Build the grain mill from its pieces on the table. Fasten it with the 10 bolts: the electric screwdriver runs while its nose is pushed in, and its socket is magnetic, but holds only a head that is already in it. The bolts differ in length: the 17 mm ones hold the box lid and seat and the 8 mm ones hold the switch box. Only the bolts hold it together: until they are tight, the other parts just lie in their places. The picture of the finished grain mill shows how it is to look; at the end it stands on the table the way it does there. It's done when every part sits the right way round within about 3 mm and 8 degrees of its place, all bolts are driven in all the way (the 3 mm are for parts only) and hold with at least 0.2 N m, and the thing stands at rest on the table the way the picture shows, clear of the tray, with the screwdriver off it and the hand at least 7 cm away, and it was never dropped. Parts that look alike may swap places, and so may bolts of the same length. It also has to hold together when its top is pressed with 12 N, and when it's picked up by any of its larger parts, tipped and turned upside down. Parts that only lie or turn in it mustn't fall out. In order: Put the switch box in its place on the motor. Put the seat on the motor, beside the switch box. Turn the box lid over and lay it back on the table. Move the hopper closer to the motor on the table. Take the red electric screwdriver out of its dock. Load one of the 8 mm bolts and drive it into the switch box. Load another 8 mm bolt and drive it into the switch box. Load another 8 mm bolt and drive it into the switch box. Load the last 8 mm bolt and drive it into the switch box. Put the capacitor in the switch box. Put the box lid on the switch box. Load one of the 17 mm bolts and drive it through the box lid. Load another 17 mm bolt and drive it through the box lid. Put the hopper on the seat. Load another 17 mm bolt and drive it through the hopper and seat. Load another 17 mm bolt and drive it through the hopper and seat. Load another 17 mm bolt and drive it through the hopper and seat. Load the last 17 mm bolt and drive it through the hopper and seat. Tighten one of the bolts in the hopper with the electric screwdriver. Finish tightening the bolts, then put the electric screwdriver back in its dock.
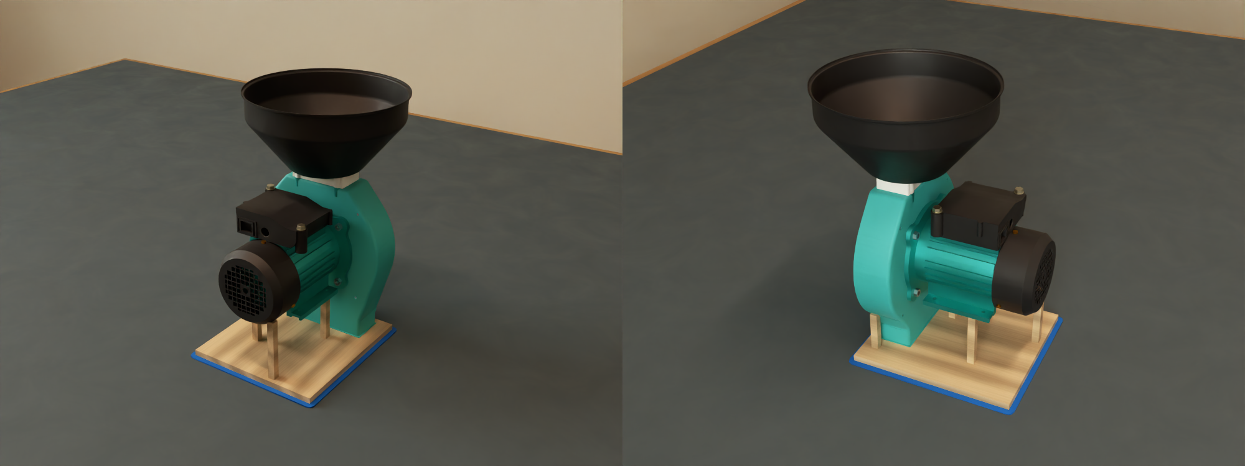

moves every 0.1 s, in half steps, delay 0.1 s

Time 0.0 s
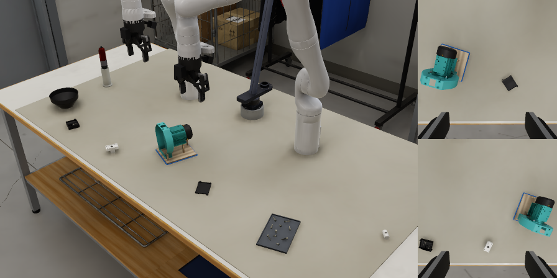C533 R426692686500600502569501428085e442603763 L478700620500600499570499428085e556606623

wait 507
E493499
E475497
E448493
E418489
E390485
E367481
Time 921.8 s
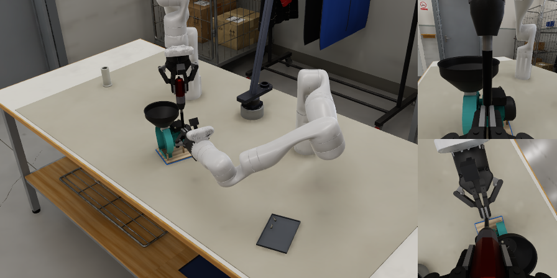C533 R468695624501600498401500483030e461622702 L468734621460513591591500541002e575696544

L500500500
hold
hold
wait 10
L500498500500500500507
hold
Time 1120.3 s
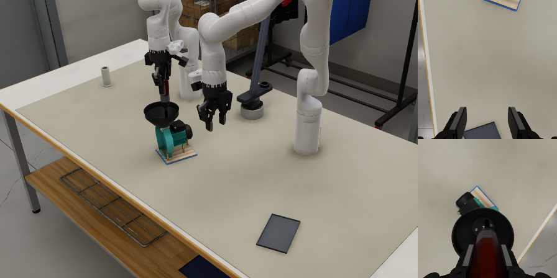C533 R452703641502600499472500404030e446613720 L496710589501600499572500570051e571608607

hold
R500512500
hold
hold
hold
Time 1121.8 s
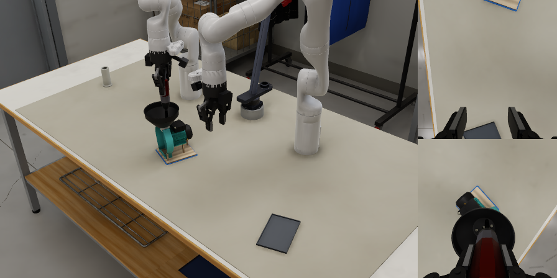C533 R452704642502600500472500404030e446613720 L496710589501600499572500570051e571608607

hold
hold
hold
hold
hold
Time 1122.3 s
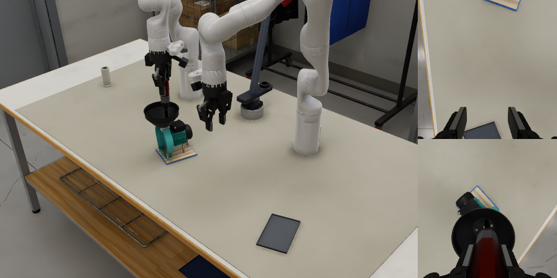C533 R452704642502600500472500404030e446613720 L496710589501600499572500570051e571608607

hold
hold
hold
hold
hold
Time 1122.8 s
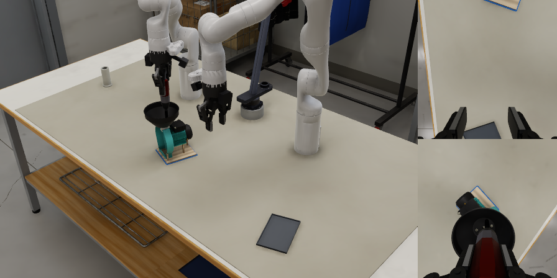C533 R452704642502600500472500404030e446613720 L496710589501600499572500570051e571608607

hold
hold
hold
hold
hold
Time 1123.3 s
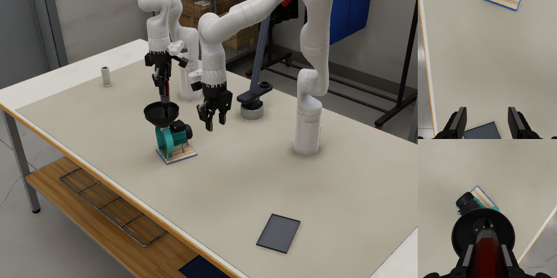C533 R452704642502600500472500404030e446613720 L496710589501600499572500570051e571608607

hold
hold
hold
hold
hold
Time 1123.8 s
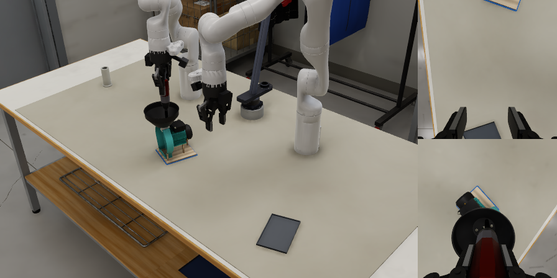C533 R452704642502600500472500404030e446613720 L496710589501600499572500570051e571608607

hold
hold
hold
hold
hold
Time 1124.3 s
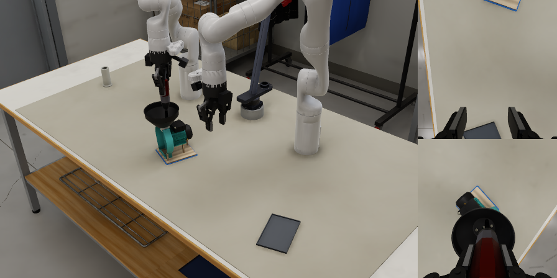C533 R452704642502600500472500404030e446613720 L496710589501600499572500570051e571608607

hold
hold
hold
hold
hold
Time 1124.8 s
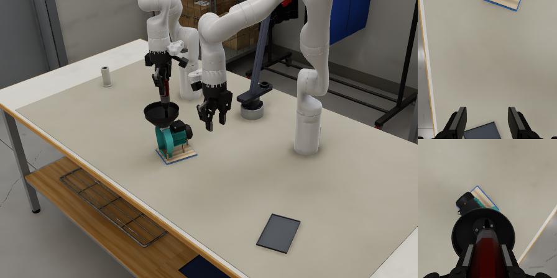C533 R452704642502600500472500404030e446613720 L496710589501600499572500570051e571608607

hold
hold
hold
hold
hold
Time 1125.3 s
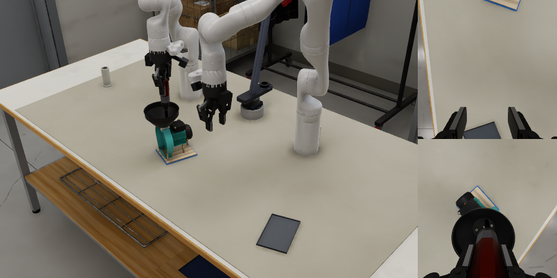C533 R452704642502600500472500404030e446613720 L496710589501600499572500570051e571608607

hold
hold
hold
hold
hold
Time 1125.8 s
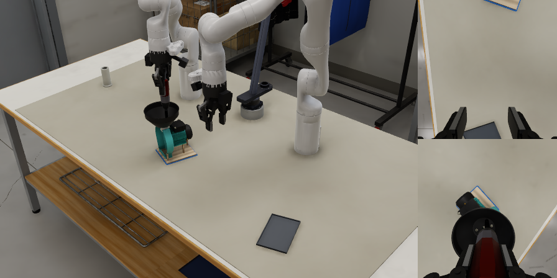C533 R452704642502600500472500404030e446613720 L496710589501600499572500570051e571608607

hold
hold
hold
hold
hold
